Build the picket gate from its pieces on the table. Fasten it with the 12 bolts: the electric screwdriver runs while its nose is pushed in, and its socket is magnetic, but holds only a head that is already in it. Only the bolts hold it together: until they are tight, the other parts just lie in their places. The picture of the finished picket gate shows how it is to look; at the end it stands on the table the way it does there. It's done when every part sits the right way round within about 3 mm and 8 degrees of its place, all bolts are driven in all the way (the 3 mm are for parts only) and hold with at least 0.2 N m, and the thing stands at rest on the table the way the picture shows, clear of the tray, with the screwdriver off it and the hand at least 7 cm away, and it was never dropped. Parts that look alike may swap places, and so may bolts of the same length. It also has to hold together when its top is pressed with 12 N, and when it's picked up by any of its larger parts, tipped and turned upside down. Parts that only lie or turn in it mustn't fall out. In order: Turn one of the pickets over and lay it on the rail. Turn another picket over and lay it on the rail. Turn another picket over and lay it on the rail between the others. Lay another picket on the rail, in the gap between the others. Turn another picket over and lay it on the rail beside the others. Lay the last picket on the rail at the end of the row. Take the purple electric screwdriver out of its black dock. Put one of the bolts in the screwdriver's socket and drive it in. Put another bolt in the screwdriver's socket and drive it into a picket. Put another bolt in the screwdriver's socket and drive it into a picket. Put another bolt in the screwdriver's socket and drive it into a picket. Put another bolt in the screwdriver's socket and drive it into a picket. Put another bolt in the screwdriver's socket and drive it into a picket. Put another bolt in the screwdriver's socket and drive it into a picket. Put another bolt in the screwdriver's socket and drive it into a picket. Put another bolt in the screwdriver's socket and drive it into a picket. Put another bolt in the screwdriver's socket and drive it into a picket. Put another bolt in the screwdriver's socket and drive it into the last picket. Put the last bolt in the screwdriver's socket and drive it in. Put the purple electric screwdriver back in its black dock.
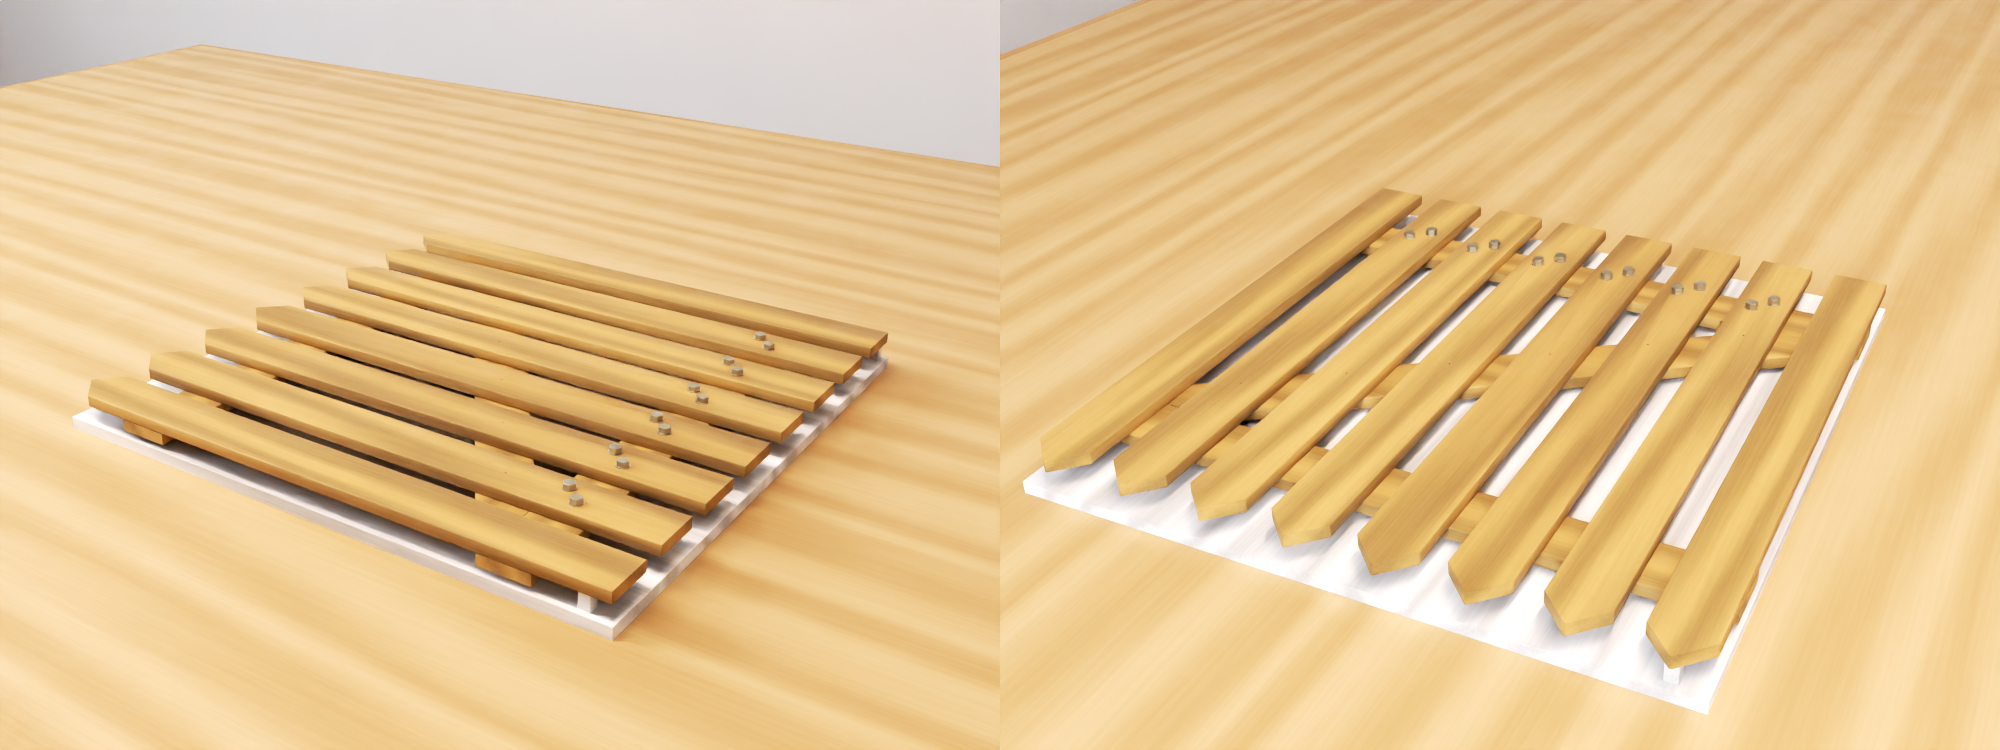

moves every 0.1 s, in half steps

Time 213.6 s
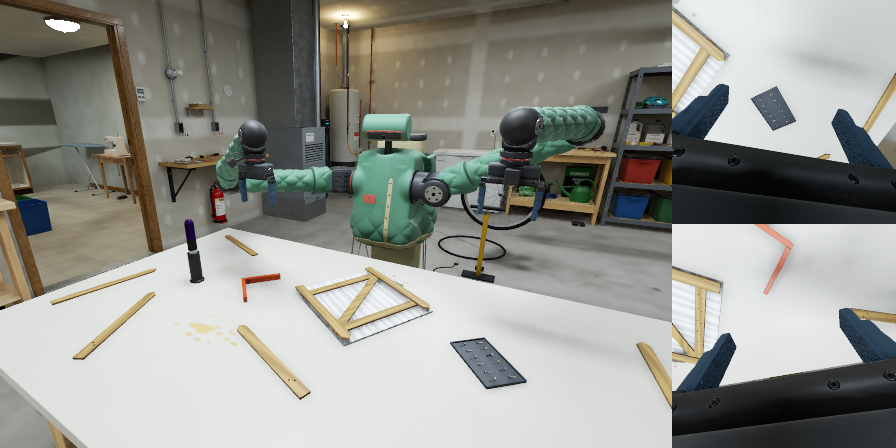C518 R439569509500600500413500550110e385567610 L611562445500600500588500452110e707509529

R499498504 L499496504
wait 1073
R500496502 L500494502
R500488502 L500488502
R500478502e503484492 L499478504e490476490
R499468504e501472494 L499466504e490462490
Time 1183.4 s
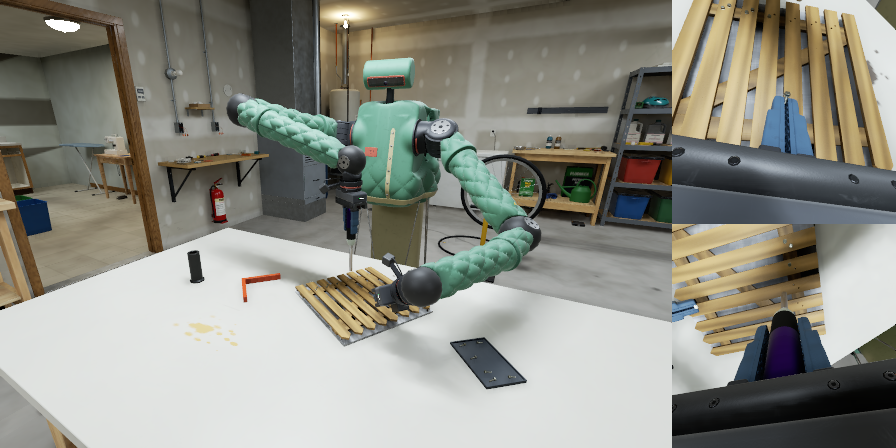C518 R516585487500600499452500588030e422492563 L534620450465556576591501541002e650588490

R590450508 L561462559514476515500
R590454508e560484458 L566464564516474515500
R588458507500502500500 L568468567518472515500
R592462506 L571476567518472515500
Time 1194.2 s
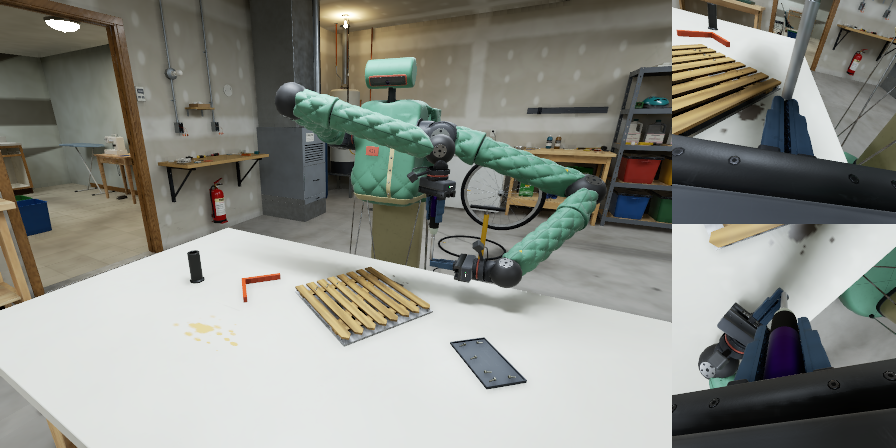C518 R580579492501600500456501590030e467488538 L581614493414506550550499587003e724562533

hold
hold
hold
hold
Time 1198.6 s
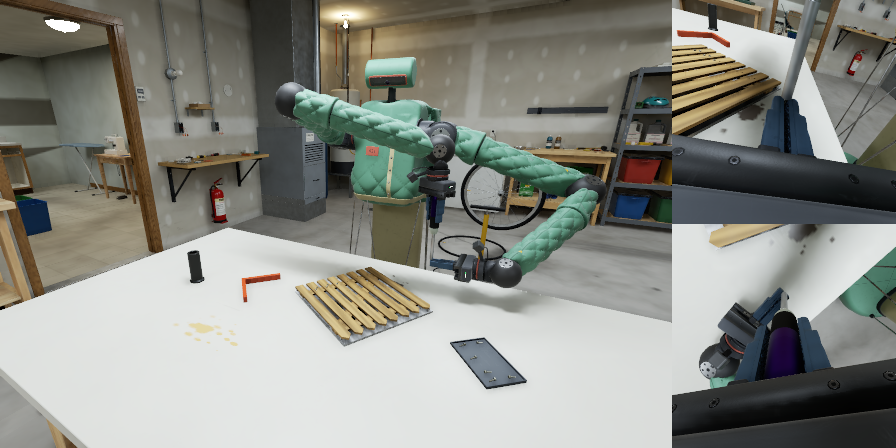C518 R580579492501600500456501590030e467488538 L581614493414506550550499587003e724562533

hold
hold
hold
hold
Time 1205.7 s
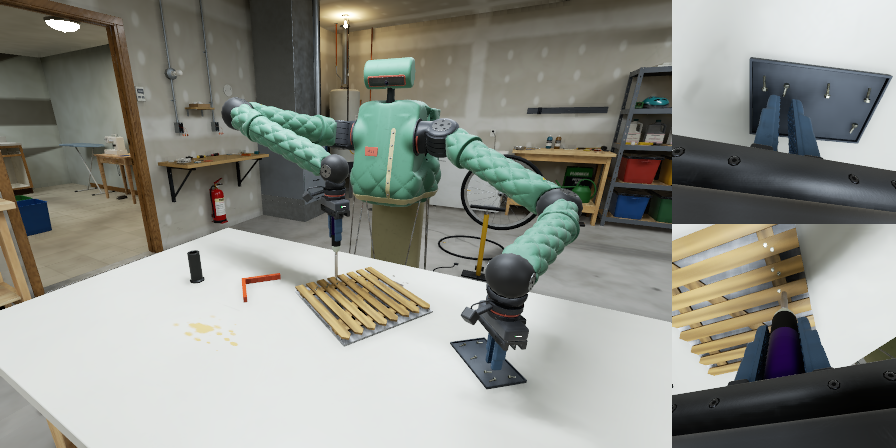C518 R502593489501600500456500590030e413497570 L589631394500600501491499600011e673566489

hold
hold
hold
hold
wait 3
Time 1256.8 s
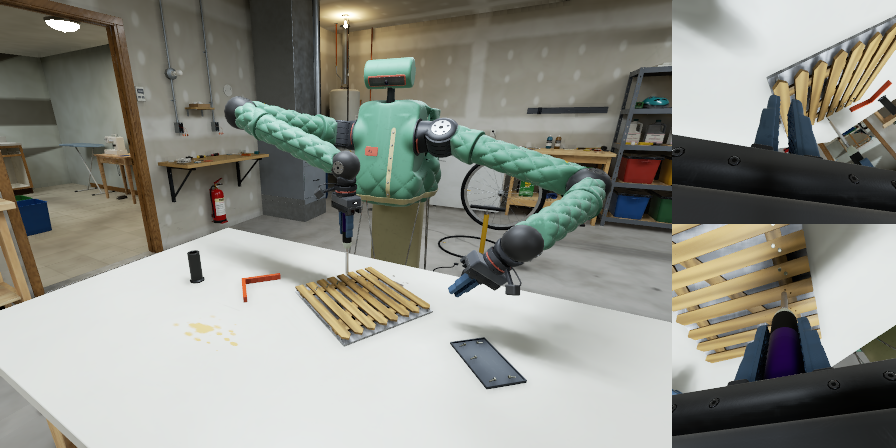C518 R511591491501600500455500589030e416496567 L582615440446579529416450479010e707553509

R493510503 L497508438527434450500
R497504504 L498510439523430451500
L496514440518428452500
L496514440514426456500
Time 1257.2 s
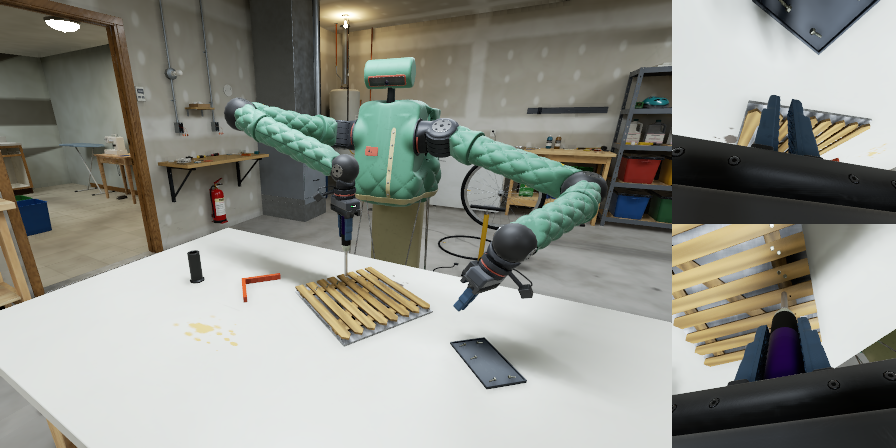C518 R510593491501600500455500589030e416497567 L582619427464591520428486432010e698555501

R498494502 L496516440510422457500
L498516443507422459500
L500520443503422462500
L500520441500422465500
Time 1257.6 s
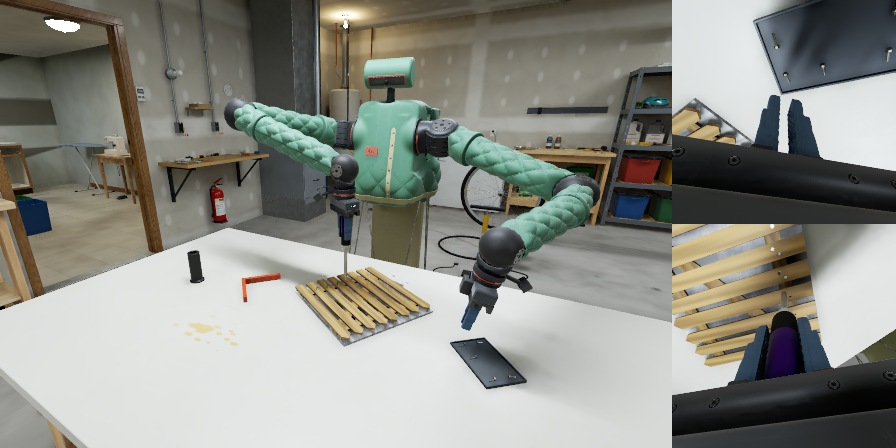C518 R510593491501600500455500589030e416497567 L582622415481598510469503405010e687556494

L499524447495424469500
L498524453495432473500e435514466
L499526469493450481500
L500524478494466487500
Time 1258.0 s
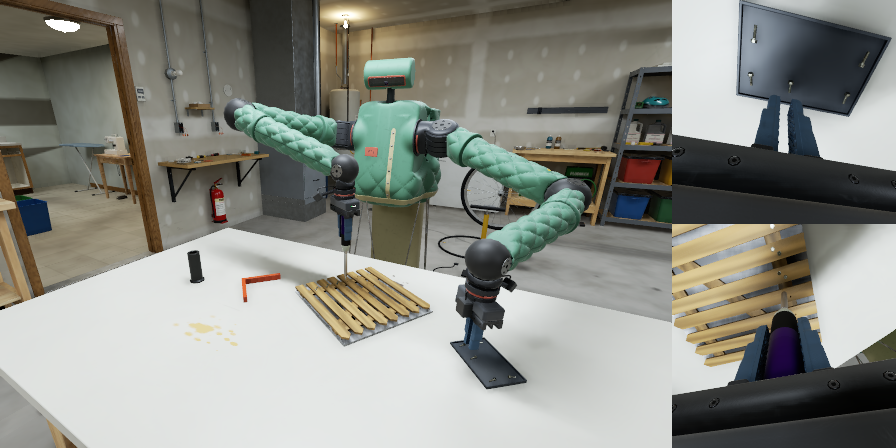C518 R510593491501600500455500589030e416497567 L582629404499600501520501402010e677558489

L499518492497482493500
L500512498
L502506502
hold
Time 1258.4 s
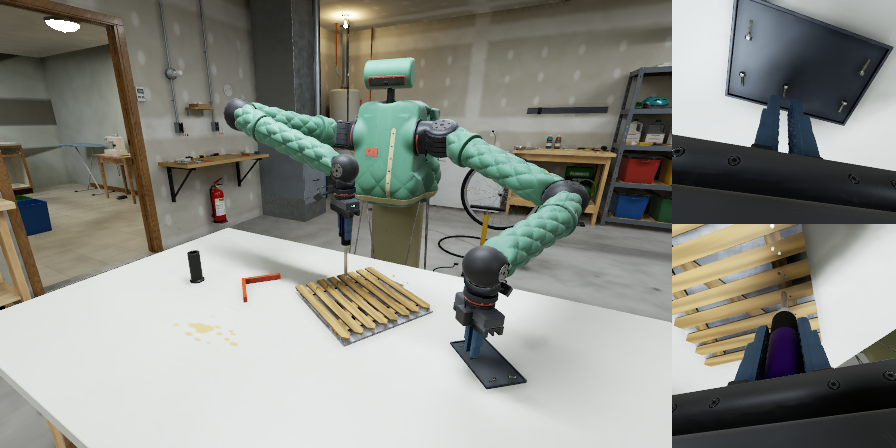C518 R510593491501600500455500589030e416497567 L582631403500600500525500403010e675559488

hold
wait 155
R501498504 L499498504
R503500505 L499502504
R505502505 L499506504498500498500
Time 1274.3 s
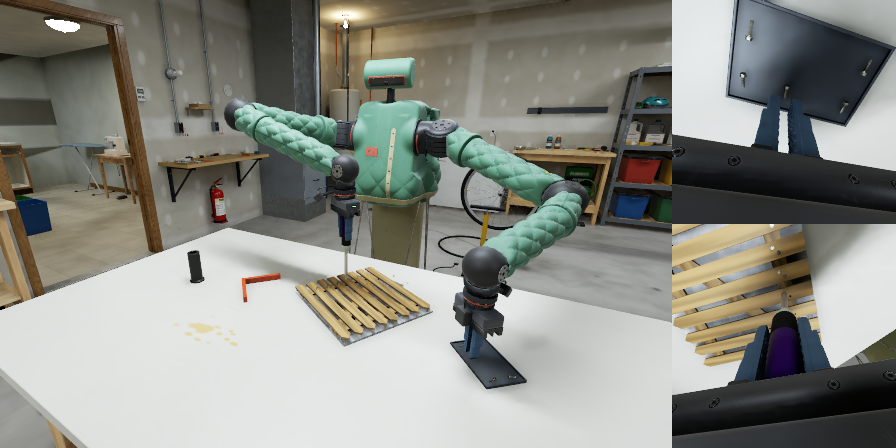C518 R511594491501600500455500589030e416498567 L582632404500600500525500403010e675560488

R505504507 L502508502
R503504507 L499508504
R501502504 L499506504
Re510506490 L499506504
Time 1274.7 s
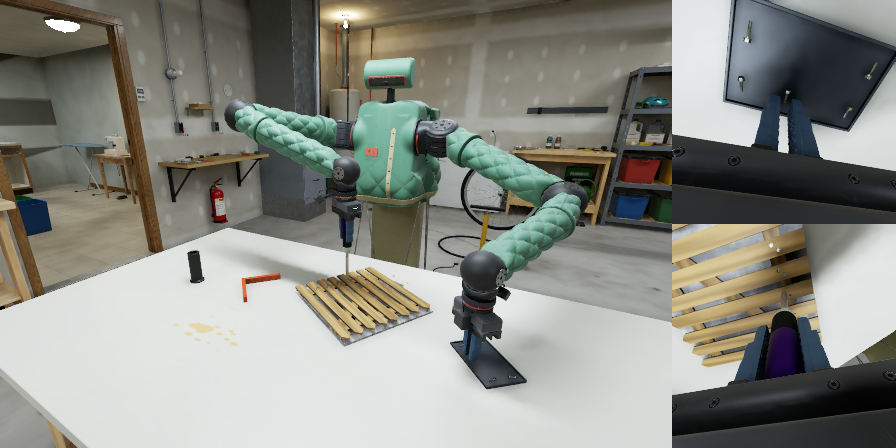C518 R511595491501600500455500589030e416498566 L582635404501600500525499403010e675560488

R500498502 L502506502
R500500502
R499502504 L500498502
R499502504
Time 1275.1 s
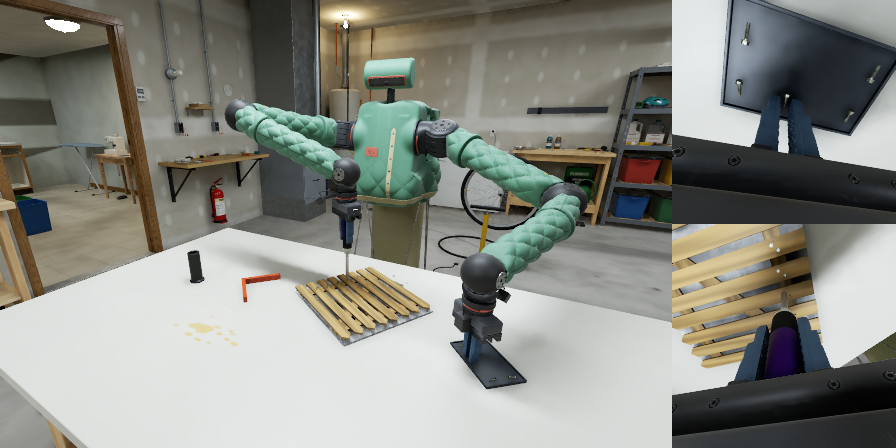C518 R511596491501600500455500589030e417498566 L582636404501600500525499403010e675561488

R501500504 L500498502
R501500504 L500496502
R501500504
R500500502
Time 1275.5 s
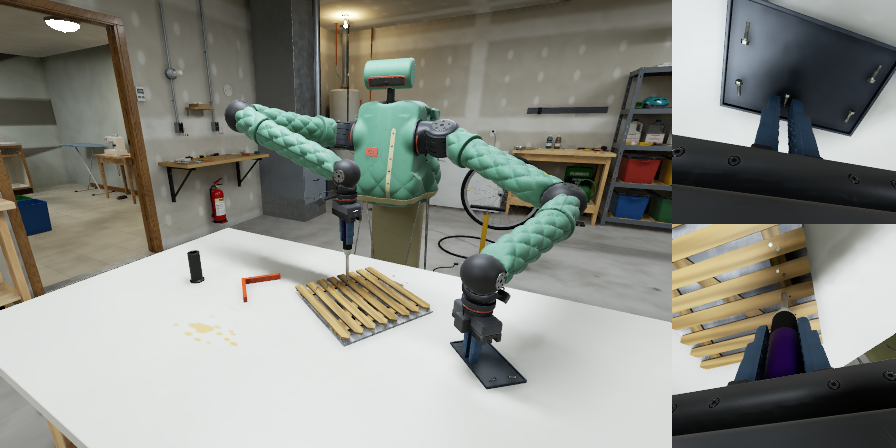C518 R512597492501600500455500589030e417499566 L582636404501600500525499403010e675561488

R500500502
R499500504
R499496504
hold
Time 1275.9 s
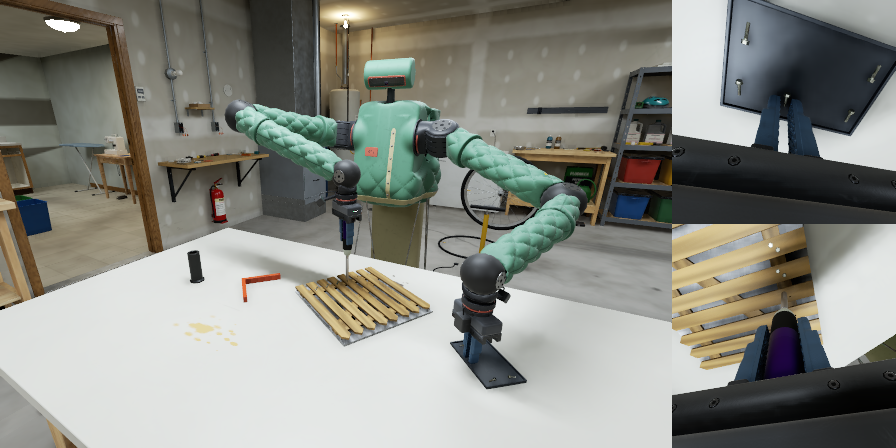C518 R511597492501600500455501589030e417499566 L582636404501600500525499403010e675561488

hold
hold
hold
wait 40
R501496504 L499494504500500500497
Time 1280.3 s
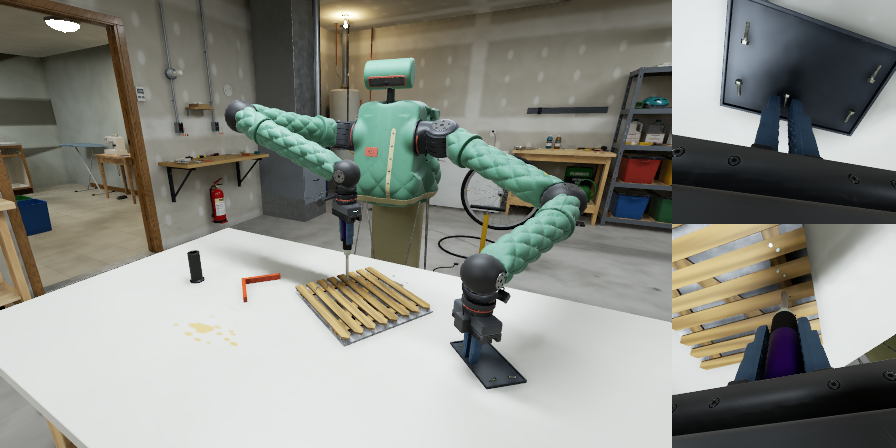C518 R511597492501600500455501589030e417499566 L582636404501600500525499403010e675561488

L499494504500500500506
L500496502500500500506
L500496502500500500506
L500496502500500500506
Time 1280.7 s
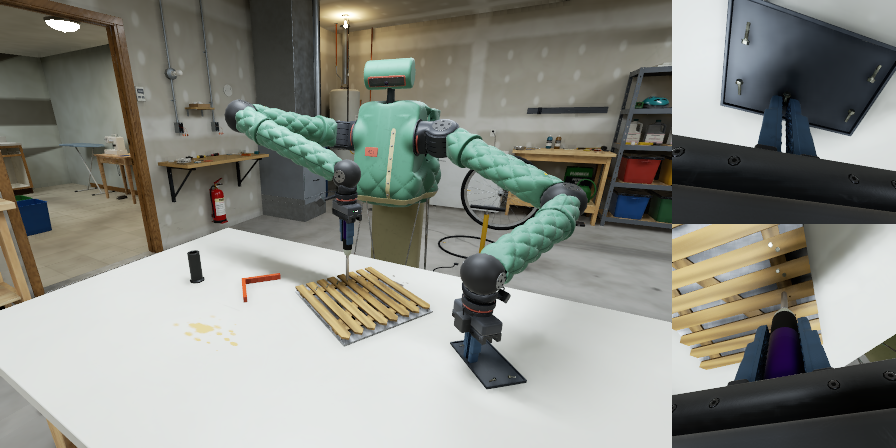C518 R512597492501600500455500589030e417499566 L582636404501600500525500403002e675561488

hold
L500496502500500500506
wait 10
L499494504
L499492504
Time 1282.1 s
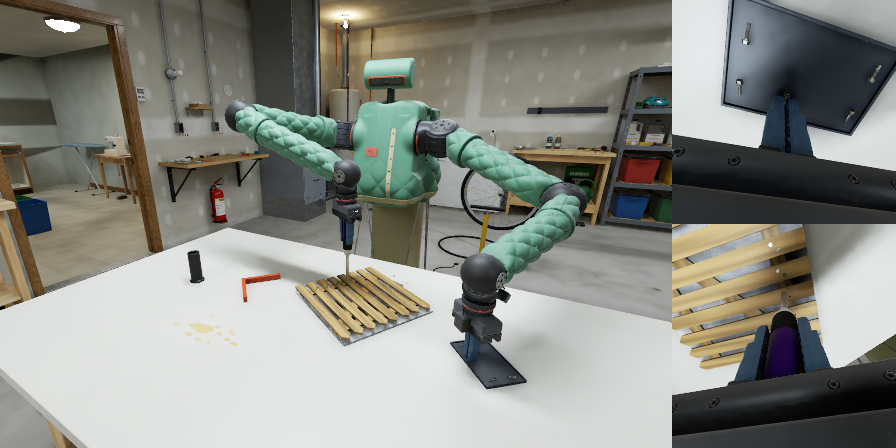C518 R512597492501600500455500589030e417499566 L582636404501600500525500403002e675561488

L500486502
L500476502
L497464504500506500500
L495456507502516500500
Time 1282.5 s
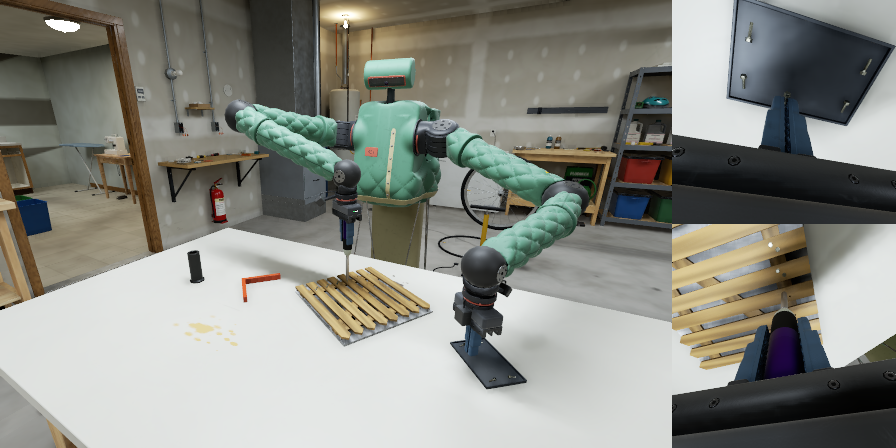C518 R512597492501600500455500589030e417499566 L582631404501600500522500402002e675560488

L489456514506532501500
L484460520510550502500
R500498502 L479470525513568504500
L474480530515582507500
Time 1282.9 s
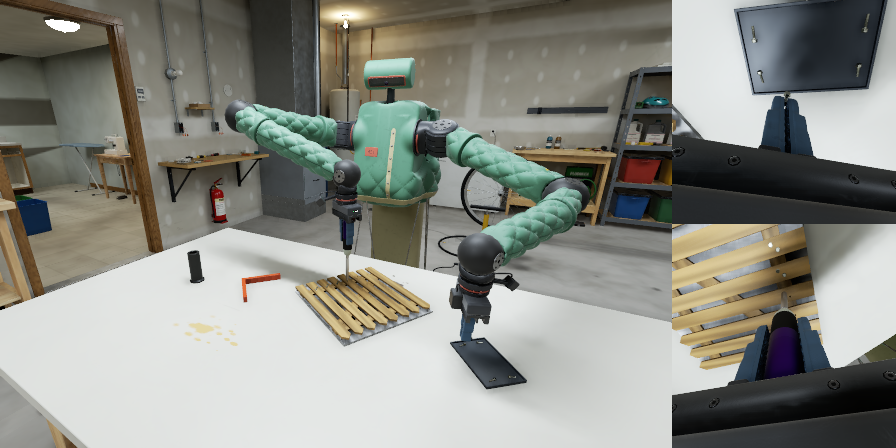C518 R512597492501600500455500589030e417499566 L578624408500600508481508402002e674557487

R500502502 L472484532517588509500
R499504504 L470484531516590513500
R499506504 L472486532515590517500
R501508504 L474488534517588519500
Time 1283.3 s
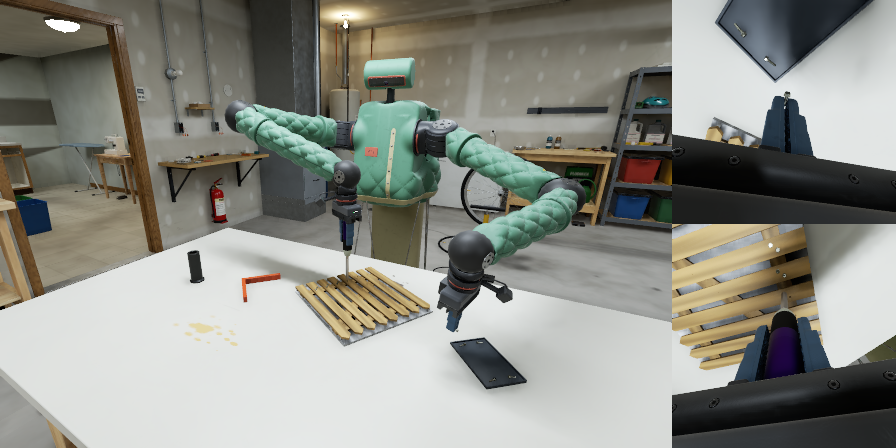C518 R511598492501600500455500589030e417499566 L572622414499598520424512436002e670557485

L474488532517584519500
R502506502 L472488532516584523500
R500506502 L470490531516584527500
L472490532515584529500
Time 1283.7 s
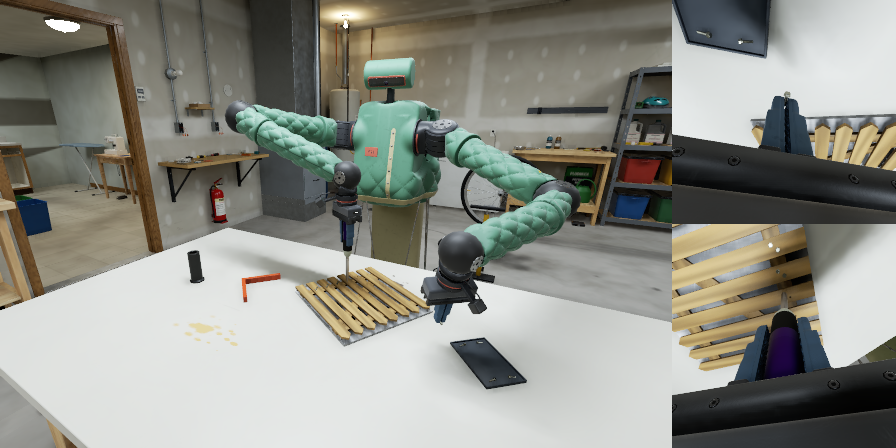C518 R512598491501600500455500589030e417500565 L566620420498595533400500494002e666558483

R499506504 L472490534515582531500
L472492534517582533500
L474494532516580535500
L472494532515580539500
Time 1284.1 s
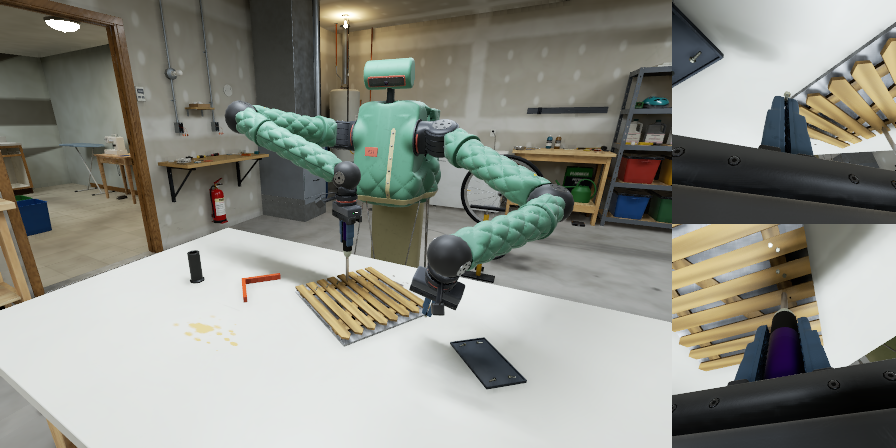C518 R512598492501600500455500589030e417500565 L560620427498589545417474549002e661561482

L472494532515580543500
L472494532516578546500
L474496534516574546500
R499506504 L472498534516574547500e461506489
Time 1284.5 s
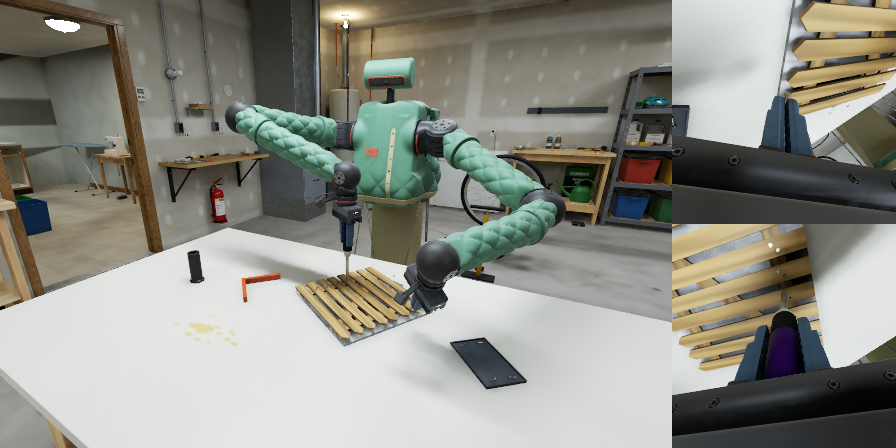C518 R512599492501600500455500589030e417500565 L554619434498583556469446578002e656565481

L472498532515572551500e464494488
L472496532515570553500
R501506504 L472500534515570555500e459500489
L472504532516568558500e459502489
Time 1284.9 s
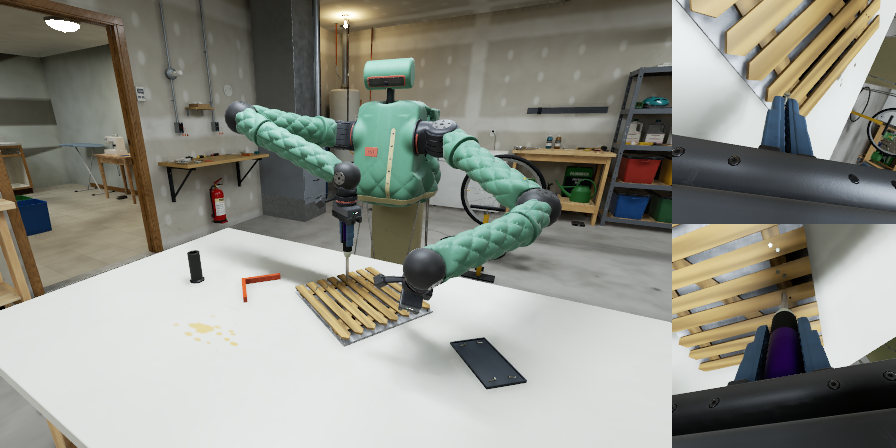C518 R512599492501600500455500589030e417500565 L548620441499575566534438571002e651564480

L475500528516566560500e459496489
L474502530516564562500
L472500532515562566500e457508492
L474506532515560566500e459510493
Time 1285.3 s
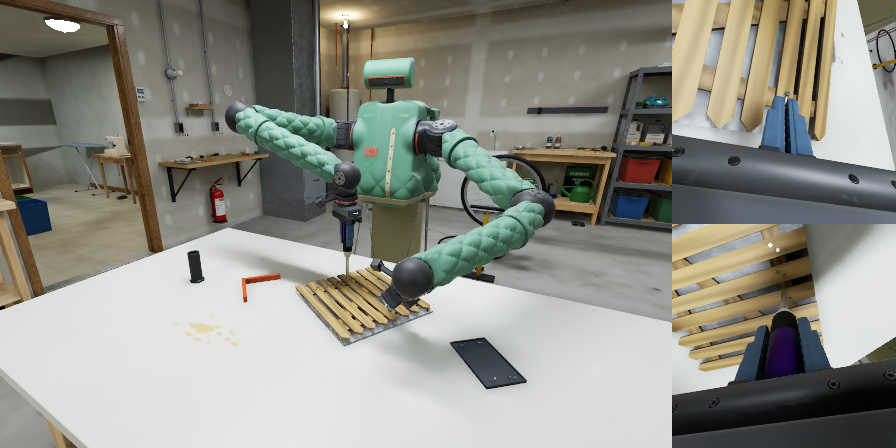C518 R512599492501600500455500589030e417500565 L543621446499566575584460536002e646564478

L475506528515556564500
R499506504 L479516527514548557500e456516496
L484522522511534544500
L488524512505522531500
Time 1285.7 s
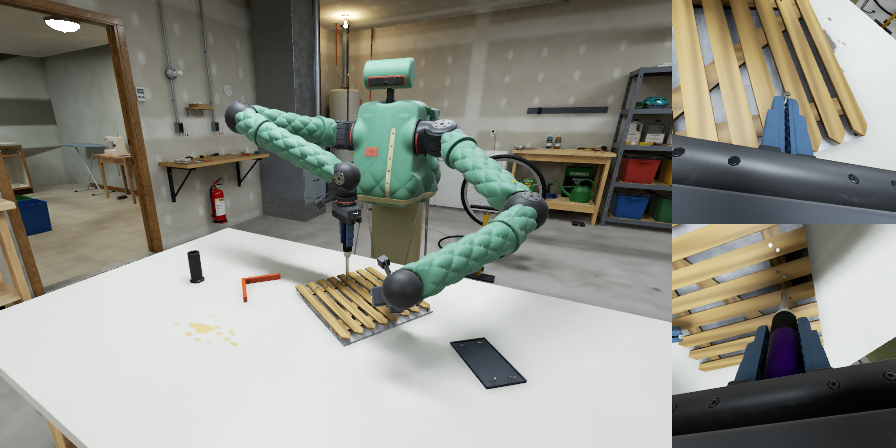C518 R511599492501600500455500589030e417500565 L539624450500559581599491507002e641566478

R501506504 L494530509503512517500e465522502
L497522504
L500516502
L500508502
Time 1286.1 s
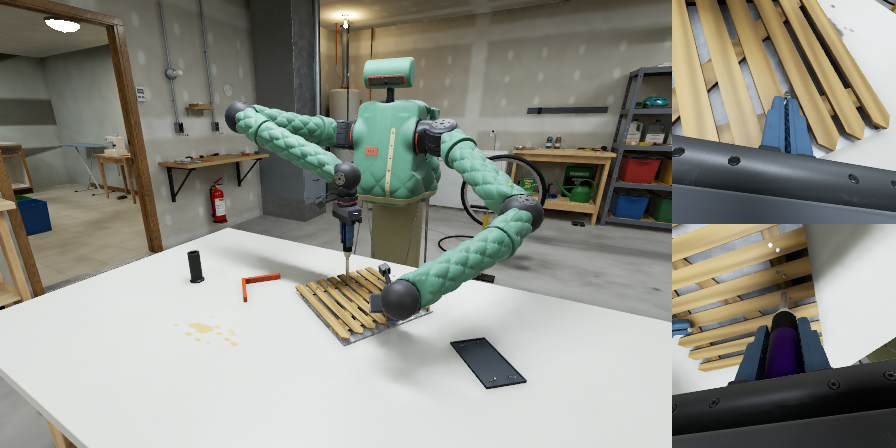C518 R512599492500600500455500589030e417500565 L539630451500557582600499501002e639568479

R499506504 L500500502498502500500
hold
hold
hold
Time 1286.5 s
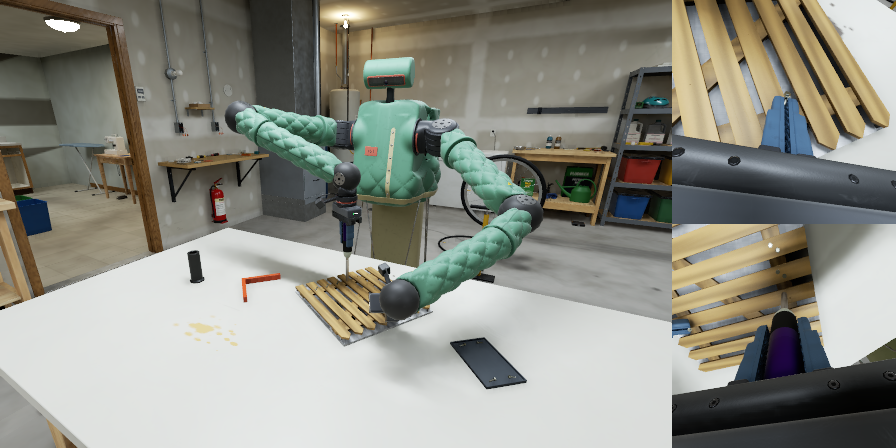C518 R512599492501600500455501589030e417500565 L539630451500558582600499500002e639568479

hold
hold
hold
R499506504
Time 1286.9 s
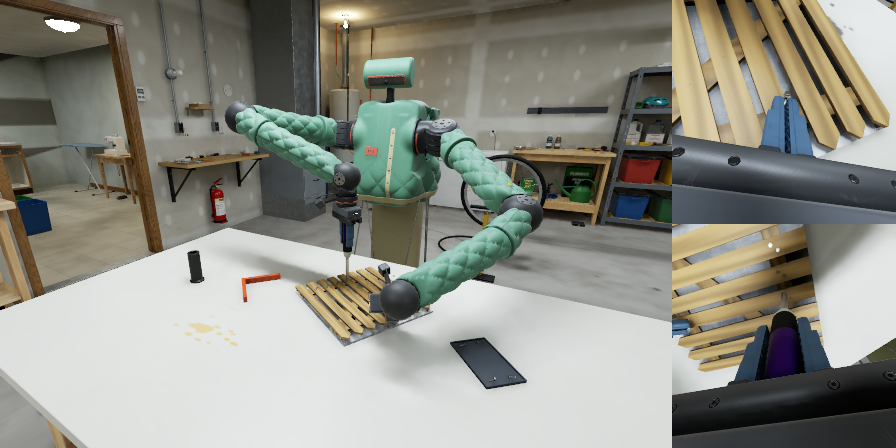C518 R512599492501600500455501589030e417500565 L539630451500558582600499500002e639568479

hold
hold
hold
hold
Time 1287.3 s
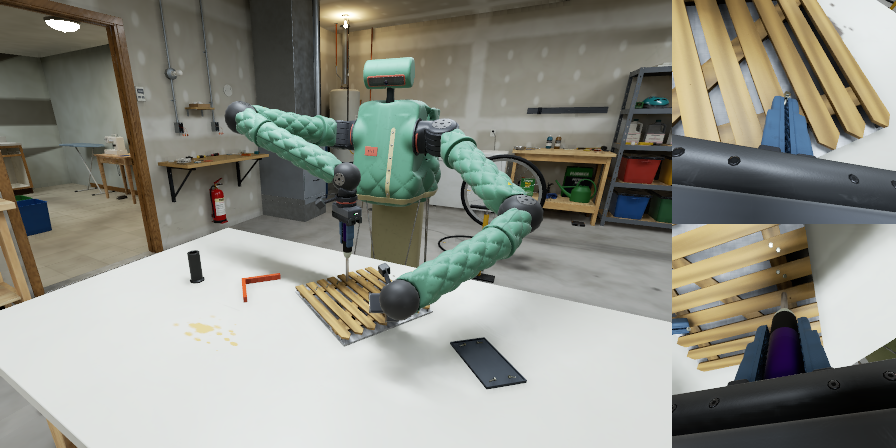C518 R512599492501600500454501589030e417500565 L539630451500558582600499500002e639568479

hold
hold
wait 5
R499502504
R499500504
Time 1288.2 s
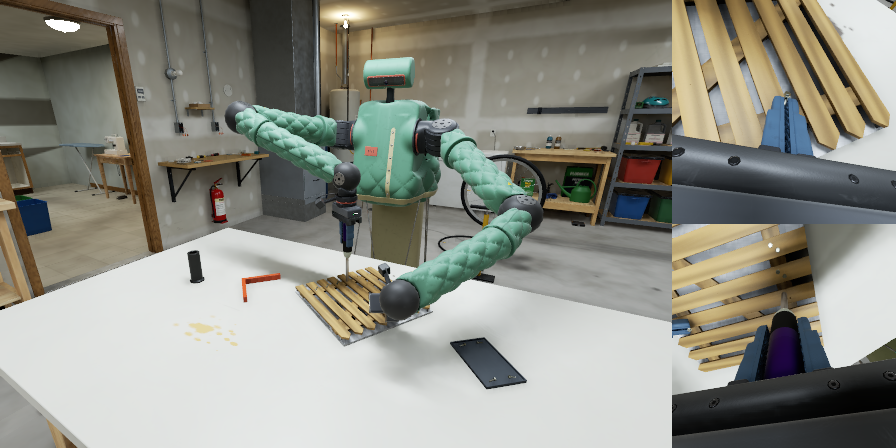C518 R511599492501600500455501589030e417500565 L539630451500558582600499500002e639568479

R501498504
R501498504
hold
R499500504
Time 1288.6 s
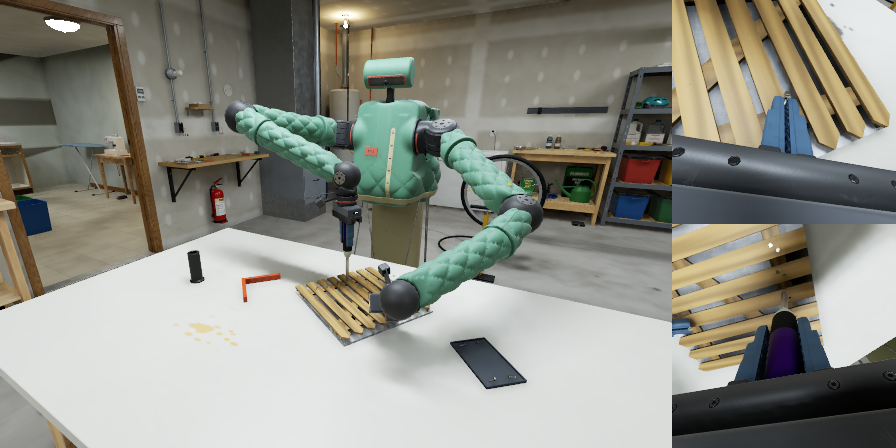C518 R512599492501600500455501589030e417499565 L539630451500558582600499500002e639568479

hold
hold
hold
hold
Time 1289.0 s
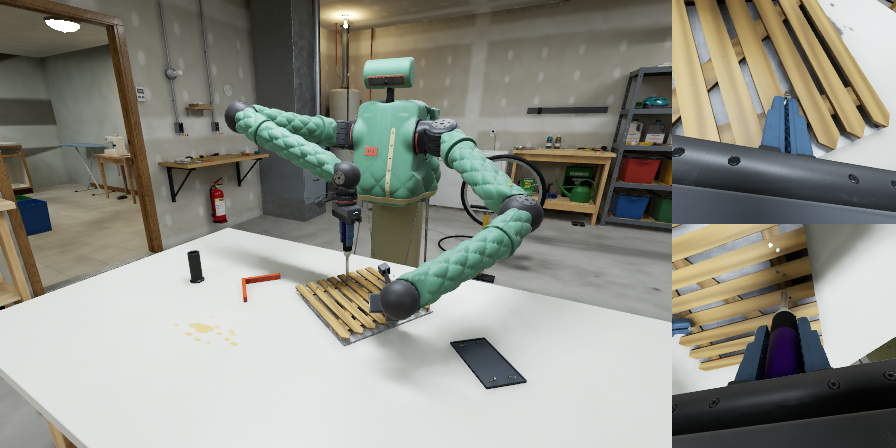C518 R511599492501600500455501589030e417499565 L539630451500558582600499500002e639568479

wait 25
R499500504502498500500
hold
R499496504502496500500
R499494504
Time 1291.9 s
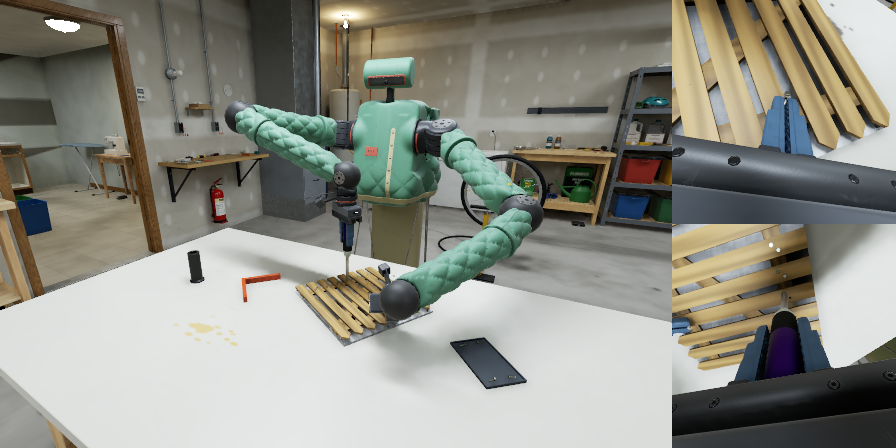C518 R512599492501600500454501589030e417499565 L539630451500558582600499500002e639568479

R501490504502496500500
R501488504
R499486504
R500488502
